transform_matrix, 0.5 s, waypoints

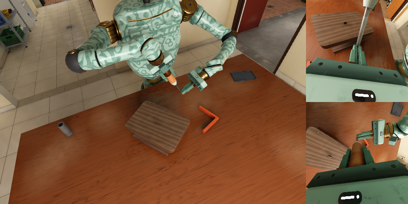R 420 -46 309, 0 41 -91, 0 91 41, 34. L 422 31 167, -1 -87 -50, -100 1 0, 2. Base. Camera 988 -295 840, -64 17 -75, 37 92 -11
right matrix: -1.000 -0.003 0.001 0.420 -0.003 0.911 0.413 -0.046 -0.002 0.413 -0.911 0.309; gripper: 0.034
left matrix: -0.002 -1.000 -0.007 0.422 -0.497 0.007 -0.868 0.031 0.868 0.002 -0.497 0.167; gripper: 0.002
base: 0.000 0.000 0.000

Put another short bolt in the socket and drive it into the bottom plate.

right matrix: -1.000 -0.003 0.002 0.420 -0.002 0.907 0.421 -0.045 -0.003 0.421 -0.907 0.310; gripper: 0.024
left matrix: -0.002 -1.000 -0.007 0.422 -0.498 0.007 -0.867 0.031 0.867 0.002 -0.498 0.166; gripper: 0.017
